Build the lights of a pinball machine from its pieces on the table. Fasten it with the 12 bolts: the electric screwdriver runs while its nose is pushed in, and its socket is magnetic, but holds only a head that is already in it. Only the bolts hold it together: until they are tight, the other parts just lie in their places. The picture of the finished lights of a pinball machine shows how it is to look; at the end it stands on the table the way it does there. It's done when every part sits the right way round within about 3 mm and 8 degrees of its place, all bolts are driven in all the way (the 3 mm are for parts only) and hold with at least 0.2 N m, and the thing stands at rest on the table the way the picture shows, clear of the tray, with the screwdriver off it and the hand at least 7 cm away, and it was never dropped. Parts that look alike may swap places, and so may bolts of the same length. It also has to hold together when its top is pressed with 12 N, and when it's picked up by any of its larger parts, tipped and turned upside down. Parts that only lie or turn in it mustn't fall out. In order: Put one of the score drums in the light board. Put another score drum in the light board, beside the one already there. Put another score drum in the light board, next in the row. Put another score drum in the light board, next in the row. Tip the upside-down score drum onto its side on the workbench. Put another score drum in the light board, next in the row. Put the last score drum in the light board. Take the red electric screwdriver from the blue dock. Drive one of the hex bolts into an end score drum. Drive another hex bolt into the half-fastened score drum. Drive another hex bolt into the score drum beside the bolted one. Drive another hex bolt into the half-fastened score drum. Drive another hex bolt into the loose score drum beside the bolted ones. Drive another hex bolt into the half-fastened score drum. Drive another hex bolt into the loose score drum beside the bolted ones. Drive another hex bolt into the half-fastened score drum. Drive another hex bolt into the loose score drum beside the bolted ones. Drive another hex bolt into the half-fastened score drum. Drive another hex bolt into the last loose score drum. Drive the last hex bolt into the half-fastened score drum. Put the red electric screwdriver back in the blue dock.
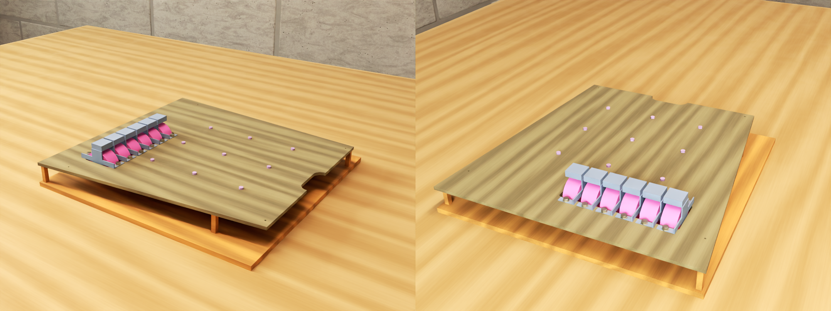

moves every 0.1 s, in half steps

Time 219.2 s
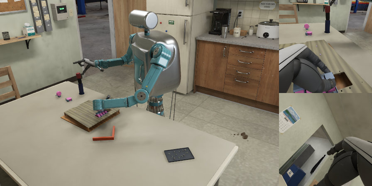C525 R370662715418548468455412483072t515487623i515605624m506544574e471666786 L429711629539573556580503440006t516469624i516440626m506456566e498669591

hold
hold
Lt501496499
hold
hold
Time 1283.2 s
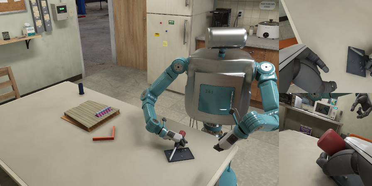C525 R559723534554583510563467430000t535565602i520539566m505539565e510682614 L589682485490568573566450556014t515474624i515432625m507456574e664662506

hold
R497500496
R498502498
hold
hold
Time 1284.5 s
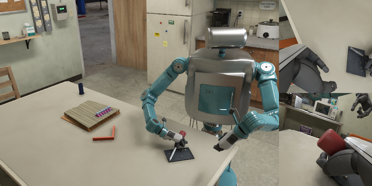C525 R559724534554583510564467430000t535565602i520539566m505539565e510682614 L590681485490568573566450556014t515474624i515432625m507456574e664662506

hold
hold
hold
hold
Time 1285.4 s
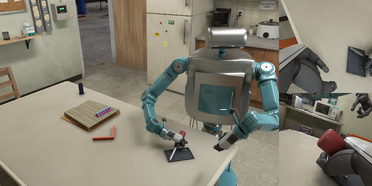C525 R559724534554583510564467430000t535565602i520539566m505539565e510682614 L590681485489568573566450556014t515474624i515432625m507456574e664662506

hold
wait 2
R500498498
R500498500
R500496502
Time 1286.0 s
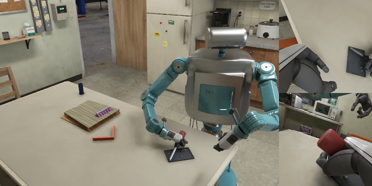C525 R559723534554583510563467430000t535565602i520539566m505539565e510682614 L589682485490568573566450556014t515474624i515432625m507456574e664662506

R503496504
R505496505
R505496507m501508492
R503494508
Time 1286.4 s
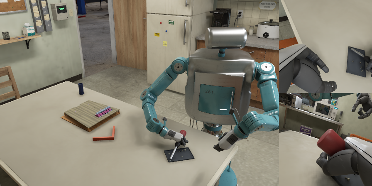C525 R560723535555583510563467430000t535565602i520539566m506539565e510682615 L589682485490568573566450556014t515474624i515432625m507456574e664662506

R503494506
hold
hold
Rm500508492
hold
hold
hold
hold
hold
hold
hold
Rm500508492
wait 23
Ri502509491
hold
hold
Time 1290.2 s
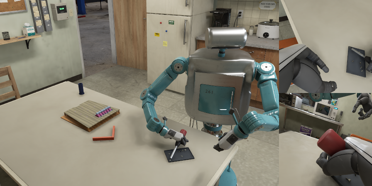C525 R560722536555583510563467430000t535565602i520539566m505539565e510682615 L589682485490568573566450556014t515474624i515432625m507456574e664662506

hold
hold
hold
hold
hold
hold
hold
hold
hold
Ri501509491
hold
hold
hold
hold
hold
Rm499508492
hold
hold
hold
hold
Rm501508492
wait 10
R502500498500502500500
R509504492500508500500
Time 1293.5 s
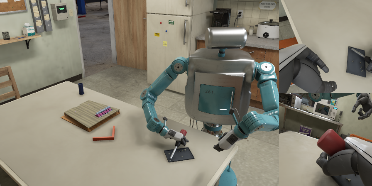C525 R561723535555583509562467429000t535565602i520539566m505539565e510682615 L589682485490568573566450556014t515474624i515432625m507456574e664662506

R514506487500514500500
R514506485500516500500
R510502488498514500500
hold
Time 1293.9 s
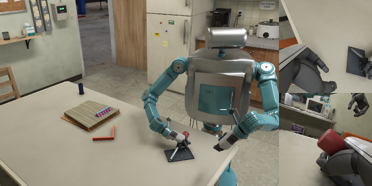C525 R563724532556583504555466424000t535565602i520539566m505539565e512683617 L589682485490568573566450556014t515474624i515432625m507456574e664662506

R502500498
R500500500500502500500
R500500500
hold
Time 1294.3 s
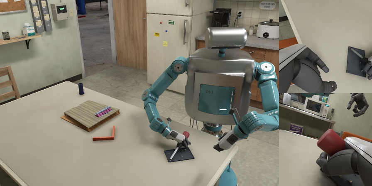C525 R563724532556583503554466423000t535565602i520539566m505539565e512683617 L589682485490568573566450556014t515474624i515432625m507456574e664662506

hold
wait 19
R499498496
R497498494
R497500494502500500500
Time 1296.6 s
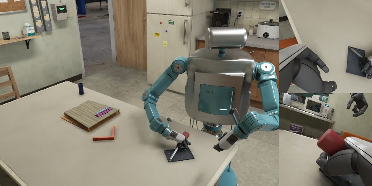C525 R563724531556583503554466423000t535565602i520539566m505539565e512683617 L589682485490568573566450556014t515474624i515432625m507456574e664662506

R497500494
R497498496
hold
R498498498
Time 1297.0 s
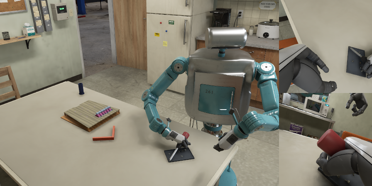C525 R563724531556583503554467423000t535565602i520539566m505539565e512683616 L589682485490568573566450556014t515474624i515432625m507456574e664662506

R497498496
hold
R498496498
hold
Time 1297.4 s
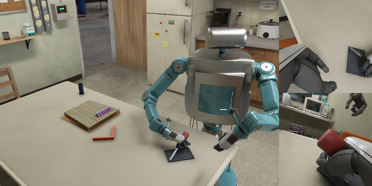C525 R562723530556583503554467423000t535565602i520539566m505539565e512683616 L589682485490568573566450556014t515474624i515432625m507456574e664662506

R498496500
hold
hold
R500500500
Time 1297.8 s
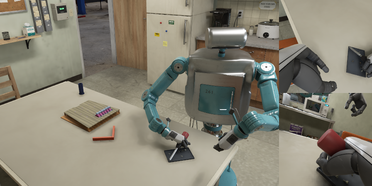C525 R562723530556583504554467423000t535565602i520539566m505539565e512683616 L589682485490568573566450556014t515474624i515432625m507456574e664662506

hold
R500500500
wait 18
Ri501508491
hold
hold
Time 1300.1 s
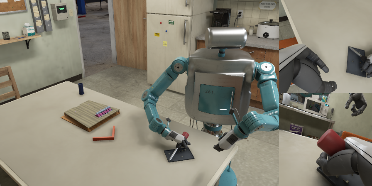C525 R562723530556583504554467423000t535565602i520539566m505539565e512683616 L589682485490568573566450556014t515474624i515432625m507456574e664662506

hold
R500498502
R503496504
R503496504
R505496505
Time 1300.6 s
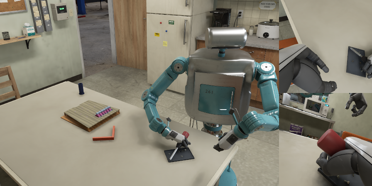C525 R563723531556583504554467423000t535565602i520539566m505539565e512683616 L589682485490568573566450556014t515474624i515432625m507456574e664662506

R505496507
R505496507
R505496505
hold
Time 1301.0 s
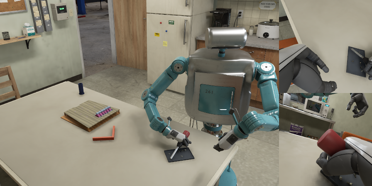C525 R564722532556583503554467423000t535565602i520539566m505539565e512683617 L589682485490568573566450556014t515474624i515432625m507456574e664662506

hold
hold
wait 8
Rm500507491
hold
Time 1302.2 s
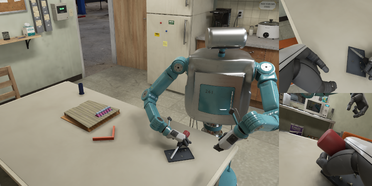C525 R564722532556583504554467423000t535565602i520539566m505539565e512683617 L589682485490568573566450556014t515474624i515432625m507456574e664662506

hold
hold
Rm500508492
Ri501509491
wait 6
Rm500508493
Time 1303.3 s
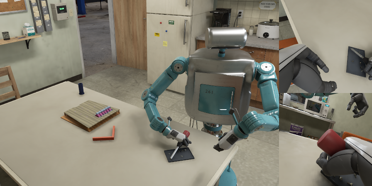C525 R564722532556583504554467423000t535565602i520539566m505539565e512683617 L589682485490568573566450556014t515474624i515432625m507456574e664662506

hold
hold
hold
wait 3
Ri502509492
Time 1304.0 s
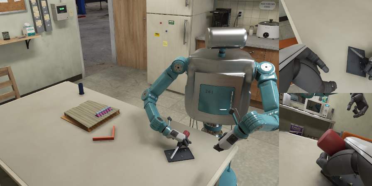C525 R564722532556583504554467423000t535565602i520539566m505539565e512683617 L589682485490568573566450556014t515474624i515432625m507456574e664662506

hold
hold
hold
hold
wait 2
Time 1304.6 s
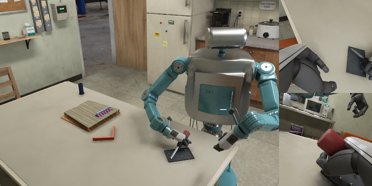C525 R564722532556583504554467423000t535565602i521539566m505539565e512683617 L589682485490568573566450556014t515474624i515432625m507456574e664662506

hold
Ri501509491
hold
hold
Rm501508492
hold
hold
hold
Rm500508492
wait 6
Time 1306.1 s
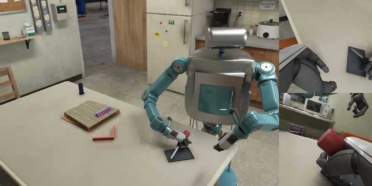C525 R564722532556583504554467423000t535565602i520539566m506539565e512683617 L589682485490568573566450556014t515474624i515432625m507456574e664662506

hold
Rm499508492
Ri501508491
hold
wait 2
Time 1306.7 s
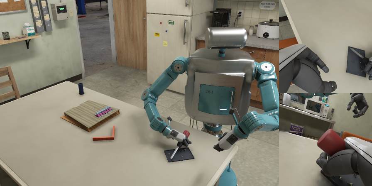C525 R564722532556583504554467423000t535565602i520539566m505539565e512683617 L589682485490568573566450556014t515474624i515432625m507456574e664662506

hold
Rm501508492
R500496502
R505486505
R508474509502500500500
R507458505511500492500
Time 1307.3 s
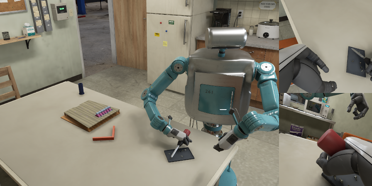C525 R565720533556582504554467422000t535565602i520539566m506539565e511682618 L589682485490568573566450556014t515474624i515432625m507456574e664662506

R506448497520500484500
R502444489525500478500
R500446488529498477500
R500446486529498477500
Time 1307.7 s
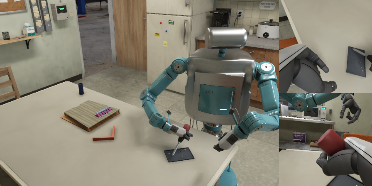C525 R566708533568571518550473417000t535565602i520539566m506539565e509681613 L589682485490568573566450556014t515474624i515432625m507456574e664662506

R499446484529500477500
R497446482529500477500
R494448479529500477500e494490465
R492450479529500477500
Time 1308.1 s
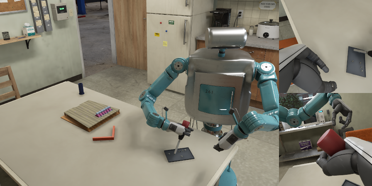C525 R566696529579553531546483413000t535565602i520539566m506539565e508679605 L589681485490568573566450556014t515474624i515432625m507456574e664662506

R492454477529500477500m500508492
R490458477529500477500
R488458476527500477500
R485460474527500477500
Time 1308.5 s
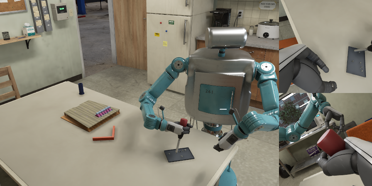C525 R564686525586530540544494410000t535565602i520539566m506539565e508679598 L589682485490568573566450556014t515474624i515432625m507456574e664662506

R489464471529502477500
R499464470527506477500
R516460473523512480500
R543458480516522487500
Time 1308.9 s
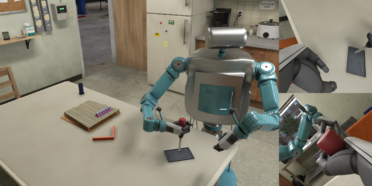C525 R564677519591506540540505408000t535565602i520539566m506539565e510679593 L589682485490568573566450556014t515474624i515432625m507456574e664662506

R565458489507530493500
R566466497502532498500
R553474501498526500500e495504531
R529486501498514500500
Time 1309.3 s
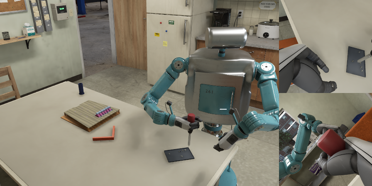C525 R577670516598502521521507403000t535565602i520539566m506539565e510681600 L590682485490568573566450556014t515474624i515432625m507456574e664662506

hold
R502500502
hold
hold
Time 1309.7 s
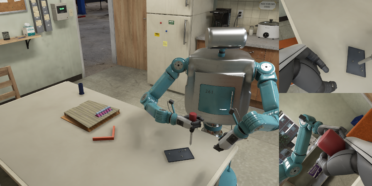C525 R578669516598501519519506402000t535565602i520539566m506539565e510681600 L589682485490568573566450556014t515474624i515432625m507456574e664662506

hold
hold
Ri501509491
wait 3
Rm499508492
hold
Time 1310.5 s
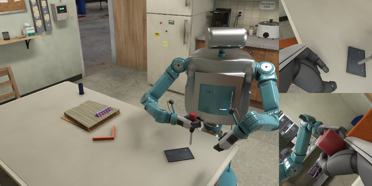C525 R578669516598501519519506402000t535565602i520539566m505539565e510681600 L589682485490568573566450556014t515474624i515432625m507456574e664662506

hold
hold
hold
Rm501508492
hold
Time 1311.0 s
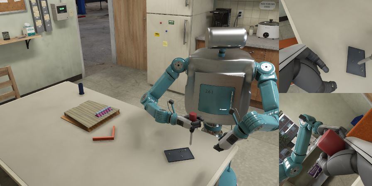C525 R578669516598501519519506402000t535565602i520539566m505539565e510681600 L589682485490568573566450556014t515474624i515432625m507456574e664662506

hold
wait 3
B500498499
B498490493
B494477484
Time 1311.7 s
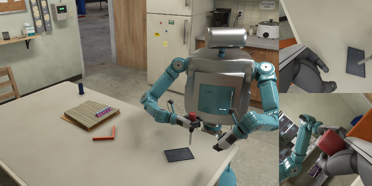C525 R577669517598502519519507402000t535565602i520539566m505539565e509681602 L588682486490568573566450556014t515474624i515432625m507456574e662662506

B491464475
B488454468
B486447463
B485443460
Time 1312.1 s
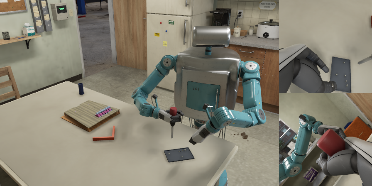C525 R551669533600501509509506401000t535565602i520539566m505539565e492681624 L560682501497568574571450549014t515474624i515432625m507456574e635662514

B485442459
B485444461
Ri502508491 B486450465
B489458470
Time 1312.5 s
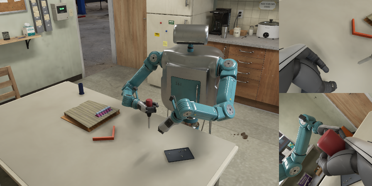C525 R522669558600501497497506400000t535565602i520539566m505539565e474681654 L526682524506568573576450540014t515474624i515432625m507456574e603662528

B492468477
R501500496500500502500 B495480486
B499492494
R504498497 B501492494
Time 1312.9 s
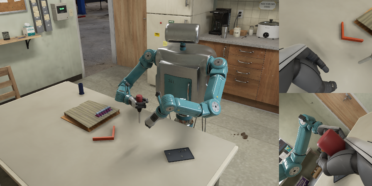C525 R510669568600501492492506401000t535565602i521539566m506539565e468681667 L513681535510568573578450537014t515474624i515432625m507456574e590662535

B501481487
B501466478
B501454470
B500446464
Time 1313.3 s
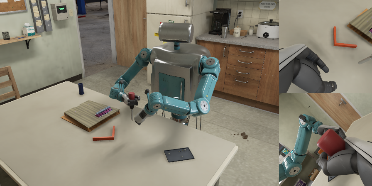C525 R495669579599502486486506401000t535565602i521539566m506539565e458681681 L496682546514568572580450532014t515474624i515432625m507456574e573662541

B500441461
B501439460
B501440460
Ri501509492 B500445463
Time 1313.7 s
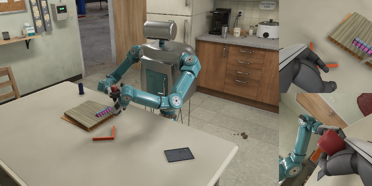C525 R466669605597502474474506404000t535565602i521539566m506539565e442681711 L462682572523568570584450522014t515474624i515432625m507456574e538662558

B500453469
B501464476
B501476484
B500490492
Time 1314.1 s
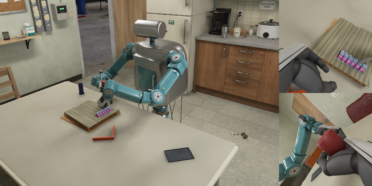C525 R449669624594501466466506406000t535565602i520539566m506539565e434681731 L443682592528568568585449515014t515474624i515432625m507456574e518662571

Ri501509491
R506498497
hold
hold
